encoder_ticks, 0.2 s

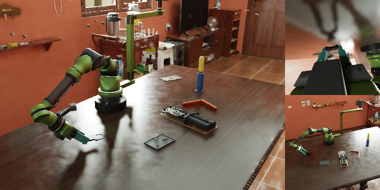R joints 62 63 -28 66 -3 129 -30, 185 -385 40, 26 68 -68, -93 36 1, 38. Camera 1021 -1156 658, -54 76 -36, 82 58 1
2748,2768,1725,2797,2019,3516,1704,38

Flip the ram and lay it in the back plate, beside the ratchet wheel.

2736,2707,1721,2824,1987,3533,1709,33
